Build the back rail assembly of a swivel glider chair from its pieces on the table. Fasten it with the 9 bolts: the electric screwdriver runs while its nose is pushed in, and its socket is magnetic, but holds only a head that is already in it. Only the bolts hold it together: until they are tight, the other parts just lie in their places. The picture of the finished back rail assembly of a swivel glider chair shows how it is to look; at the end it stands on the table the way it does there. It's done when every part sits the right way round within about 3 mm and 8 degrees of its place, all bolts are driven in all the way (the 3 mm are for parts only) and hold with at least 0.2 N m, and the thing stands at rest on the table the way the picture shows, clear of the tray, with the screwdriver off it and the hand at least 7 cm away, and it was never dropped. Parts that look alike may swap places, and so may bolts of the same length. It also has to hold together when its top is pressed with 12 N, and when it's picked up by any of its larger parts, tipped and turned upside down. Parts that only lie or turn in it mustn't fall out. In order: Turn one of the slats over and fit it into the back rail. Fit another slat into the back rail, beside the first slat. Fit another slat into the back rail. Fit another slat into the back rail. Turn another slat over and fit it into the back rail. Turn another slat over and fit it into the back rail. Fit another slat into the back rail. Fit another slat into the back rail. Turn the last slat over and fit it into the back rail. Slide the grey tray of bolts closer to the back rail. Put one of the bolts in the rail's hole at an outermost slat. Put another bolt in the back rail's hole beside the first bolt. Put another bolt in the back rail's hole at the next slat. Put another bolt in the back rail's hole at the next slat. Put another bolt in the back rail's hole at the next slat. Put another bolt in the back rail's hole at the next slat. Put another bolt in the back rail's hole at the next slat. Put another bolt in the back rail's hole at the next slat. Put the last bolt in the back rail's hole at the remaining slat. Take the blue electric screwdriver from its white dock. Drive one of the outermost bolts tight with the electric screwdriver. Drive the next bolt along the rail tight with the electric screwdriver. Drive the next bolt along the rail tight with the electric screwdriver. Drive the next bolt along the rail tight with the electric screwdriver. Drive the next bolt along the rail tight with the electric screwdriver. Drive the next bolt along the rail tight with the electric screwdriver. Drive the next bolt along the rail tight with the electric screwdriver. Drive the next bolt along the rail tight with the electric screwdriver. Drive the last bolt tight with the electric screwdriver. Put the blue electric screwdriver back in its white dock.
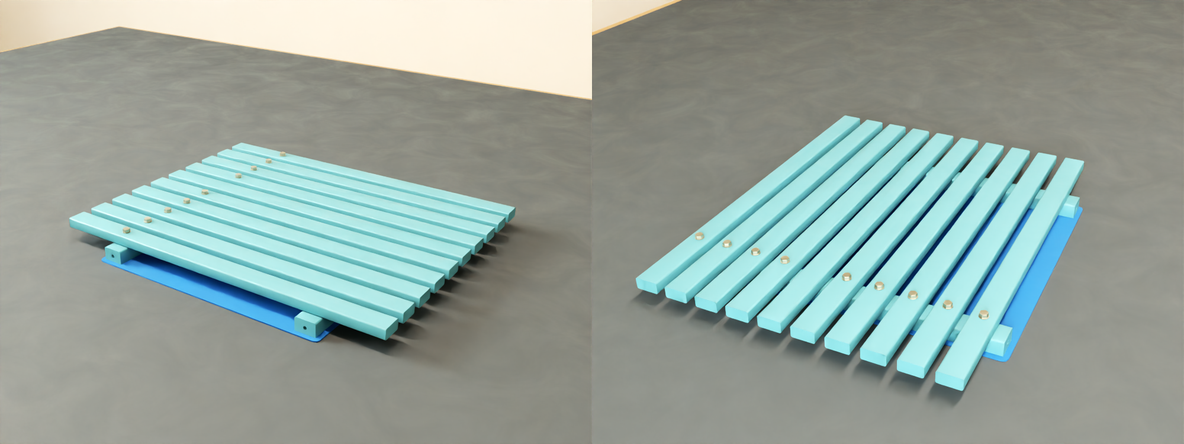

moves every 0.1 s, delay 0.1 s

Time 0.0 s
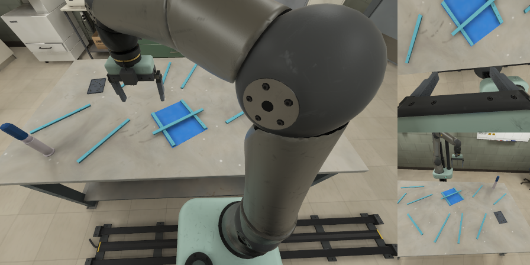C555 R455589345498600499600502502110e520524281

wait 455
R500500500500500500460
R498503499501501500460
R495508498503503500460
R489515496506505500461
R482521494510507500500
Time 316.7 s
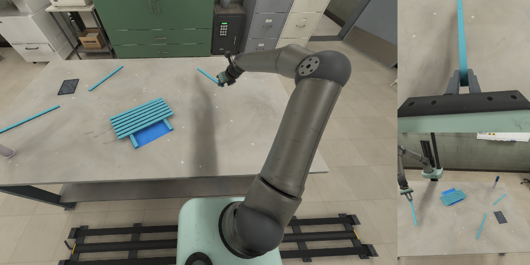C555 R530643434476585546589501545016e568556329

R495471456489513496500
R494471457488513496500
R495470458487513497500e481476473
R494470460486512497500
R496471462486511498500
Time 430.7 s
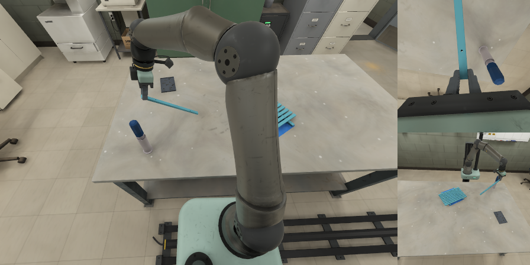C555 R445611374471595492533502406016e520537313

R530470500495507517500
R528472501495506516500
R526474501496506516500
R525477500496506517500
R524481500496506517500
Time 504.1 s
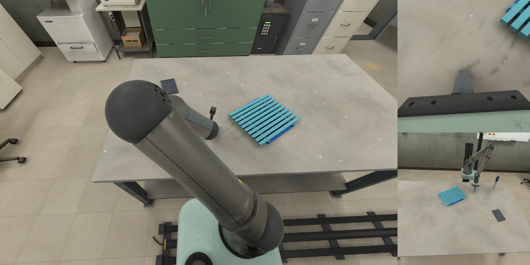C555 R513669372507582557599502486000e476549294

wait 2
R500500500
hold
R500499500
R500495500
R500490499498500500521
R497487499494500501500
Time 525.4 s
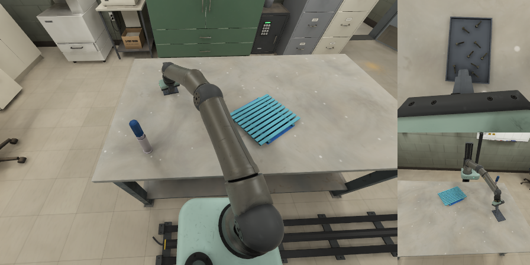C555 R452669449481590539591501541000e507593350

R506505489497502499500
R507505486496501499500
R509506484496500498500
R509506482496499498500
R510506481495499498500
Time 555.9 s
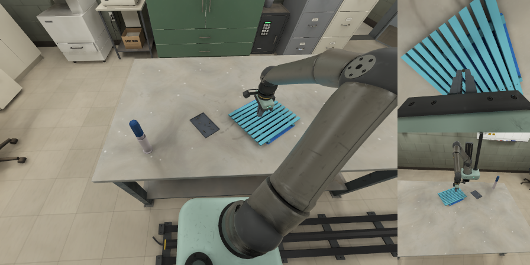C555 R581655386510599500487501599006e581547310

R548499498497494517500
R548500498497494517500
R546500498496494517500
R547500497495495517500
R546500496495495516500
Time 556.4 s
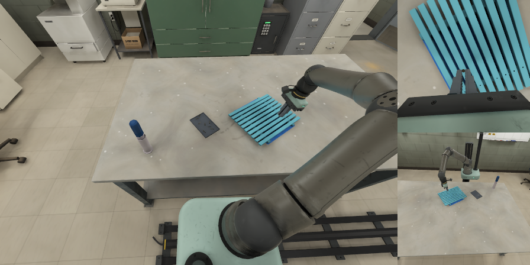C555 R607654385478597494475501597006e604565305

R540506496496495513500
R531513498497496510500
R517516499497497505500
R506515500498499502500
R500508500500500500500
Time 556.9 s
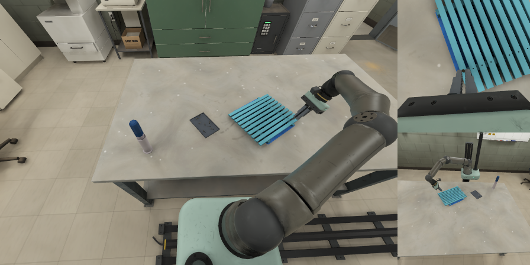C555 R626659383458589485467501595006e611588313

R500503500
hold
hold
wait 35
R500501500
R500503501
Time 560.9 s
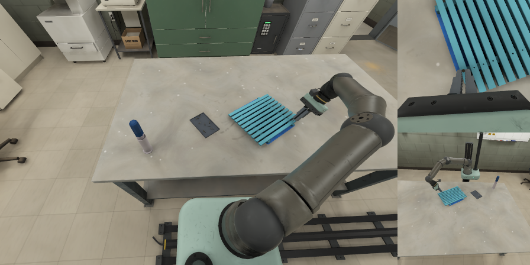C555 R626661383458589485467501595006e612589313

R500505501
R500505500
R500503500
hold
hold
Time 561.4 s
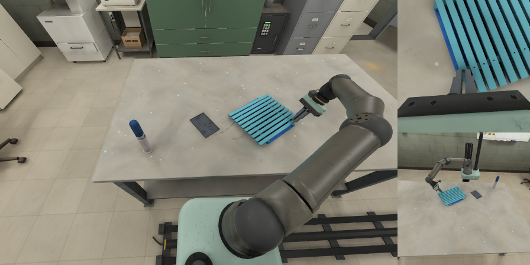C555 R626663383458589485468501595006e612590314

hold
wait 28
R500501500
R500503500
hold
hold
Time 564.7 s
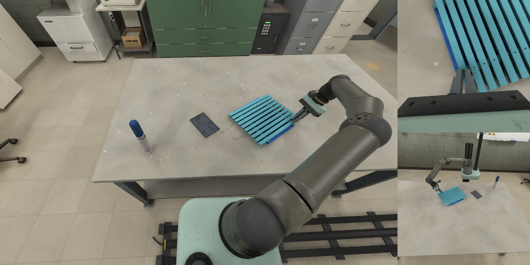C555 R626663383458589485468501595006e612590314

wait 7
R499500500500500500514
R499500500500500500507
hold
R500496500
R500492500
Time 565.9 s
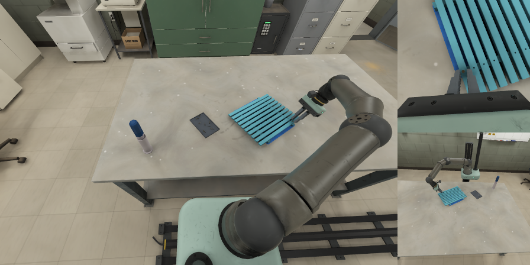C555 R626663383458589485467501595013e612590314

R500490500
R500490500
R500493500
hold
hold
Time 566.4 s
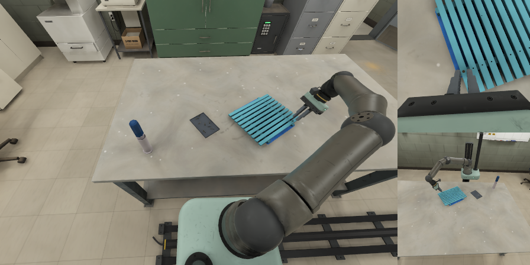C555 R626659383458589485468501595013e611588313

hold
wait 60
R499498500
R495493500
R489487500500499498500
R478484500502497494500
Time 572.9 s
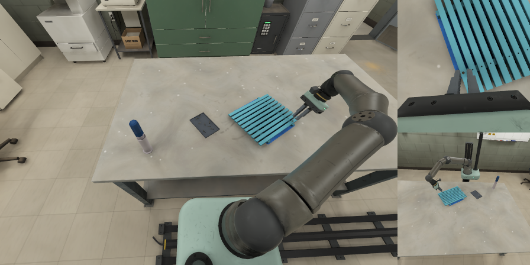C555 R624657383458589485467501595013e611587313

R466486500504495491508e492462484
R457493499505493488500
R454499499506492486500
R451500500507492486500
R451501500507492486500
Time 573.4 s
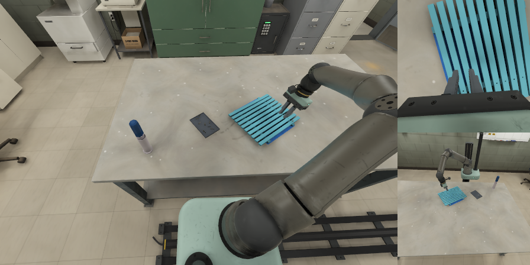C555 R604653383480597489457501590021e605567306

R451502500508492486500
R451502501508492486500
R451501501509492486500e466473503
R452501501509492486500
R453502499509492487500
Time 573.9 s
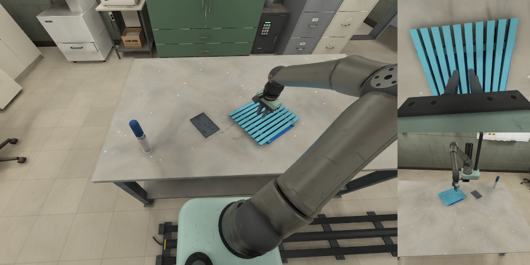C555 R576654383507600504444501583021e587549306

R452503499510491487500
R451502499511491488500
R451501499511492488500
R452501499511492488500e458491508
R451501500511492488500
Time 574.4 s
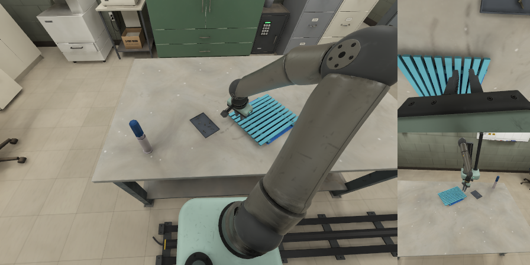C555 R550655383528592526431501573021e563538309

R452501500512492489500
R452501500512492490500
R453501500513492490500
R452502501513492490500e470512522
R450501502513492490500
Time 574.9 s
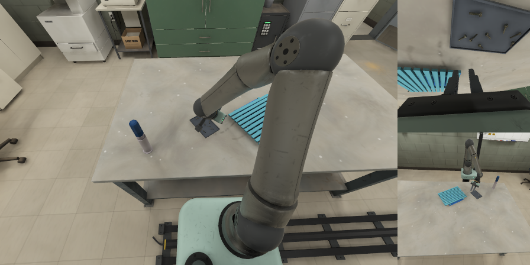C555 R523656383540576551421501561021e543538316

R452502502513493491500
R456506500512493492500
R466511500510494494500
R481514500506497497500
R493513499502499499500
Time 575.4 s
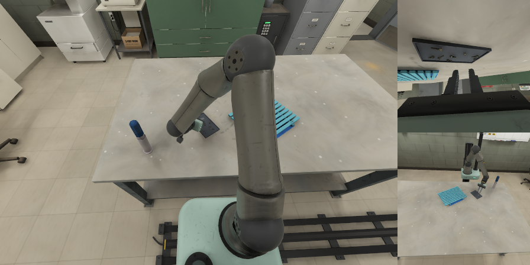C555 R501660383542558570414501551021e525548328

R499507499
hold
hold
hold
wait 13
R500503501500500500493
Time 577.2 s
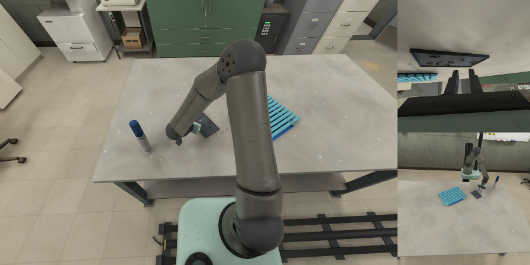C555 R500662383542557571414501551021e522551331

R500509503e501509508
R501514504
R501514502
R500510500
R500505500
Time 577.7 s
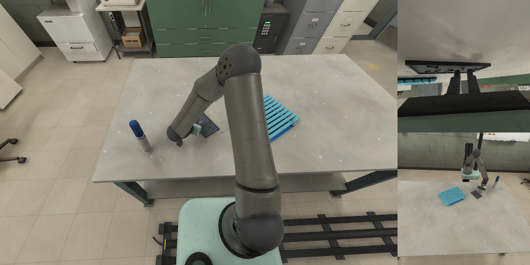C555 R501668384542557571414501551014e522556334

R501502500
hold
R500501500500500500486
hold
hold
hold
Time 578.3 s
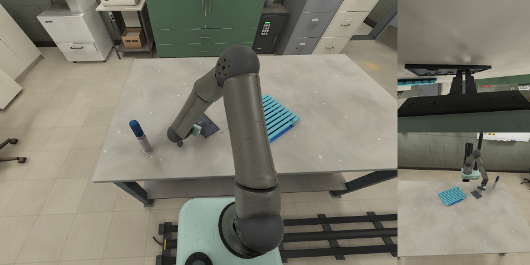C555 R501668384542557571414501551006e521557335

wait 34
R500500500
R502495500
R504487501
R511477501498500501500
R519471501496500502500
R531476501492501505500
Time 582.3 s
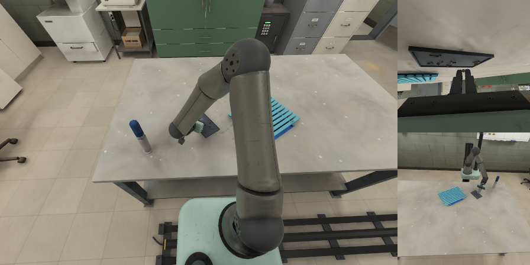C555 R504661385542559570414501551006e524551331

R542486502488502507500e539473471
R549494502486503508500
R550498501485503509500
R550500502485502510500
R551499503486502510500
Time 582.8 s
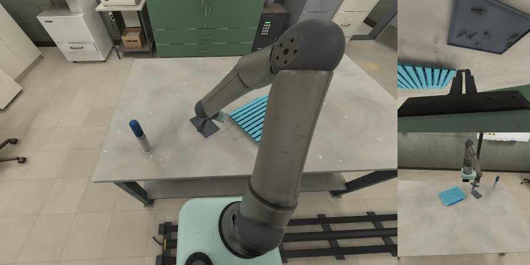C555 R528655385534579552416501554006e543538316

R551499503486502509500e536498486
R550501502485502509500
R550501502485502510500
R549500503486502510500
R549499503486502510500
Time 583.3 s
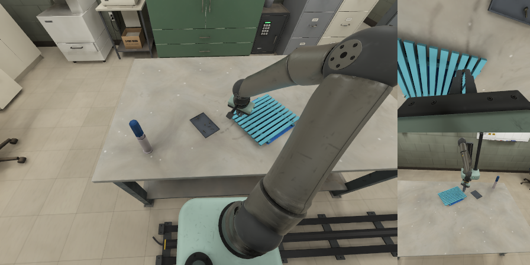C555 R556655387520594527418501557006e563538309

R548499503486502510500e550526499
R549500502486502510500
R549501502486502510500
R548500502486502510500
R549500501486502510500
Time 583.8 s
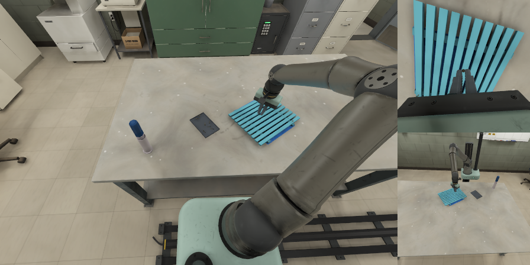C555 R583654388501600500421501561006e589552309

R549500502487502510500
R549499503487502510500
R549499502486503510500
R548501502487503510500
R542506501489502509500
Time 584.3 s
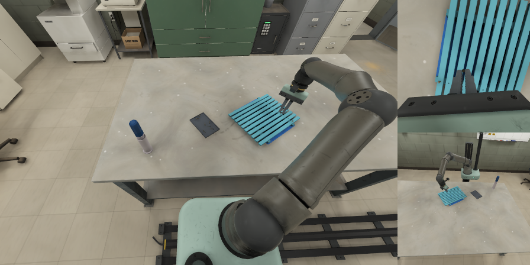C555 R610654389480595476423500564006e601573317

R534513501490501507500
R520516501494500504500
R507516500497500501500
R501509499
R500504501
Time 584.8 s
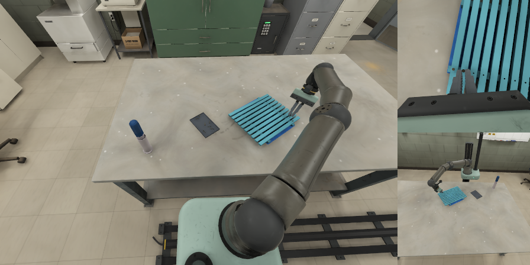C555 R623660389471589465424501565006e600596330

hold
hold
hold
R500500500
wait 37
R500502500
R499503500
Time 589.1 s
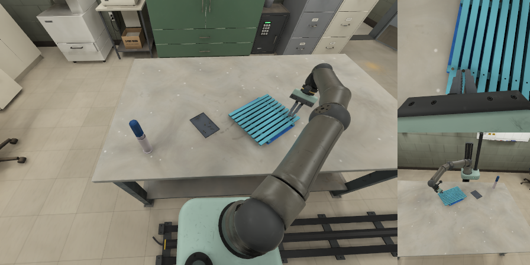C555 R623661389471589465424501565006e600597330

R499504500
R500504500
hold
hold
R500501500
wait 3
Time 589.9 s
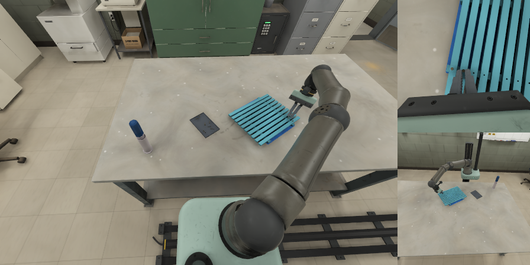C555 R623662389471589465424501565006e600597330

hold
hold
hold
hold
hold
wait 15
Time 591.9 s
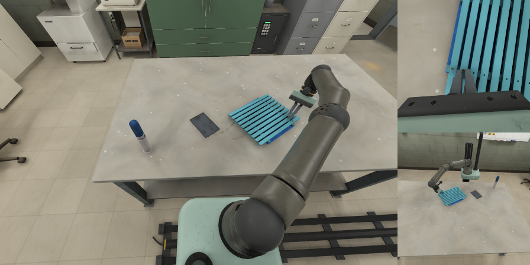C555 R623662389471589465424501565006e600597330

hold
hold
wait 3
R500502500
R499503500
hold
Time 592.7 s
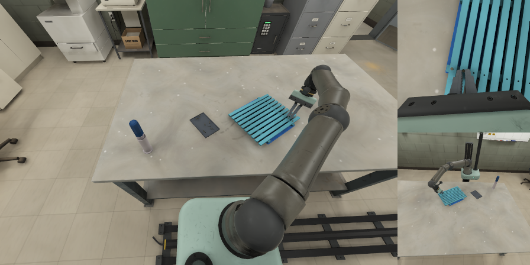C555 R622663389471589465424501565006e600598330

hold
R500500500
hold
hold
hold
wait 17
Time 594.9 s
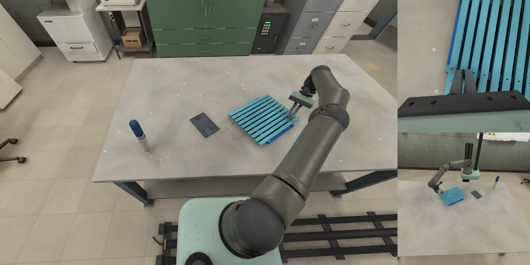C555 R622663389471589465424501565006e600598330

hold
hold
R500501499
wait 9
R499500500500500500514
R499500500500500500507
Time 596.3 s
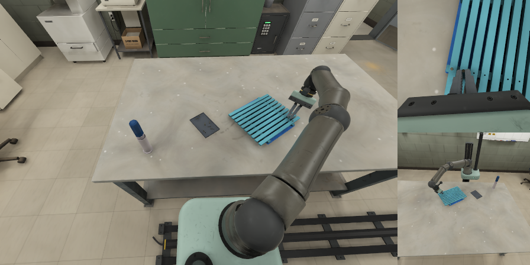C555 R623664389471589465424501565007e601597330

hold
hold
hold
R500497500
R500492500
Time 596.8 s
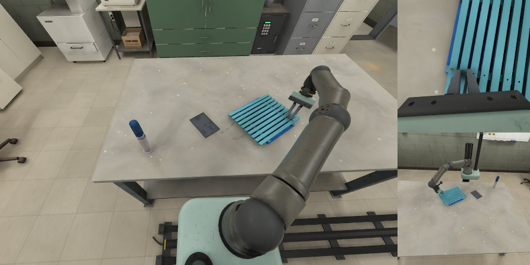C555 R622663389471589465424501565013e601597329

R500489500
R500490501
R500493501
R500497500
hold
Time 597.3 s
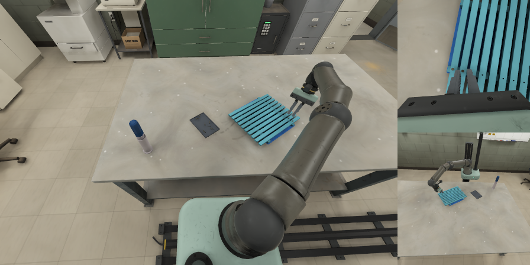C555 R622659389471589465424501565013e600595330

hold
hold
hold
hold
hold
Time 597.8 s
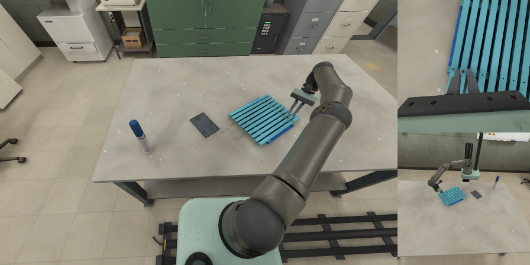C555 R622659389471589465424501565013e600595329

hold
hold
hold
hold
hold
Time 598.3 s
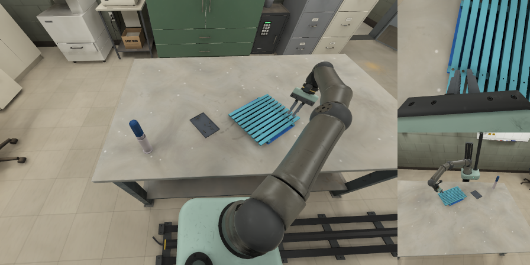C555 R622659389471589465424501565013e600595329

hold
hold
hold
hold
hold
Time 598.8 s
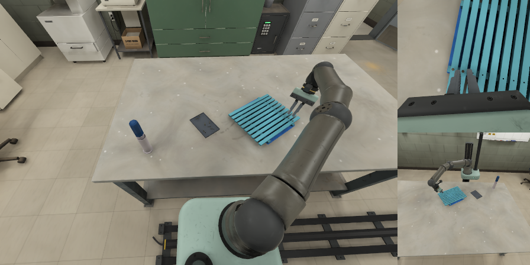C555 R622659389471589465424501565013e600595329

hold
hold
hold
hold
hold
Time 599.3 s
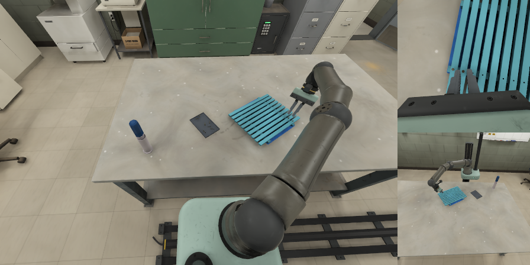C555 R622659389471589465424501565013e600595329

hold
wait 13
R499499500
R496493499
R490487499501499499500
R479484499504498497500e505467482
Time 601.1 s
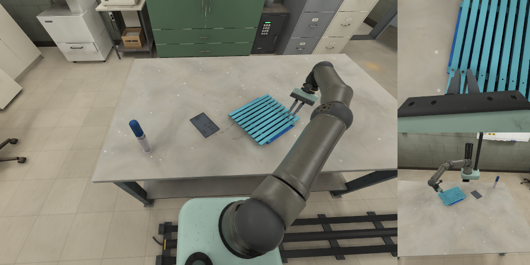C555 R622658389471589465424501565013e600594329

R466486498506496496508
R458491497508495494500
R452496497510494492500
R450497496511493492500
R450497497511493493500
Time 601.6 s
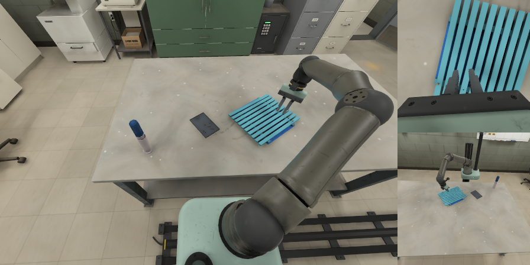C555 R603652388483595475419501559021e599572317

R451498497511493494500
R451499496512493493500
R452499496512493493500e480472488
R452499497512493494500
R450498497512493495500
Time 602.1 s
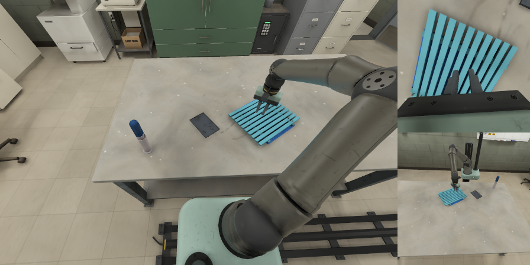C555 R576651386499600495412502548021e589553310

R448498498512493495500
R449498499512493495500
R450498499513493495500
R450497497513493495500
R450497496513493496500
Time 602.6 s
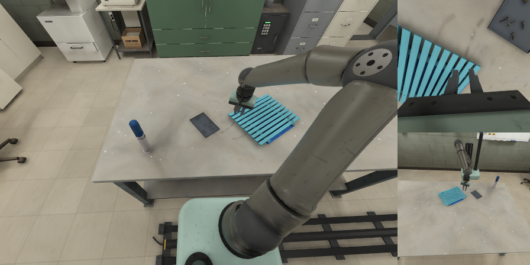C555 R548650385509598519407501536021e572540307

R449497497513492496500
R448498498514492496500e462489499
R448498498514493497500
R449498498514493497500
R448498498514493497500
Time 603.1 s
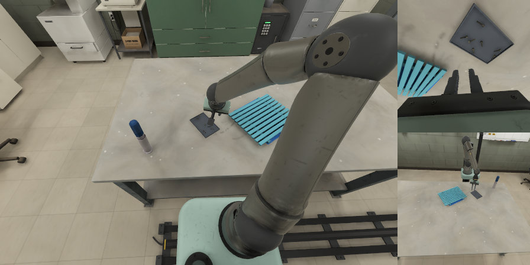C555 R519649384511589545403501523021e550533306

R447500498514493498500
R447500498514493499500e479509518
R448500498514493499500
R453500497513493499500
R459500497511494500500
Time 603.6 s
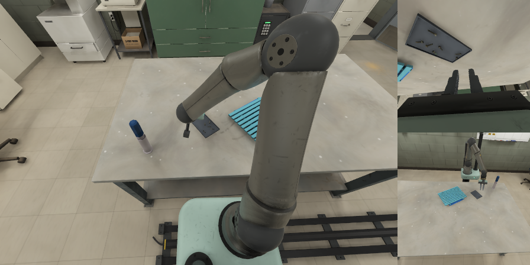C555 R491649382507574567400501510021e535536313

R471499498508496500500
R482499500506497500500
R492499500
hold
R500500500
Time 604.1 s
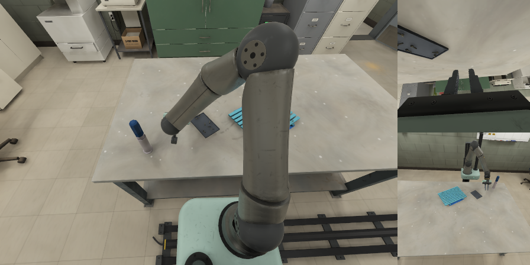C555 R477649382502564577400501502021e528540319

hold
hold
B500497500
B500486500
B501470500
B502456500
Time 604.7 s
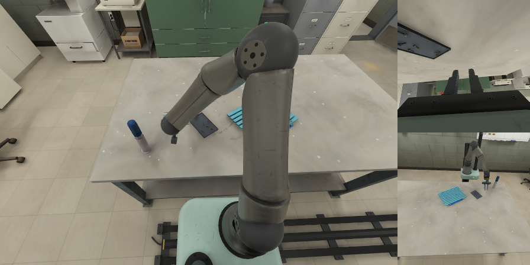C555 R477649382502564577400501502021e527540319

B501449501
B501449501
B501456500
B500468500
B501484500
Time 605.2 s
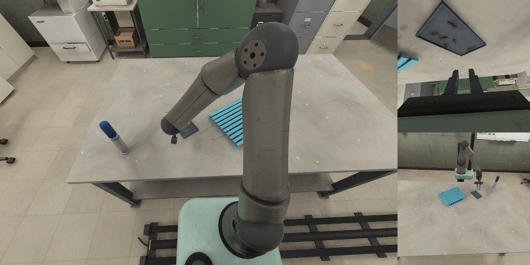C555 R477649382502564577400500502021e526540319

hold
hold
hold
hold
hold
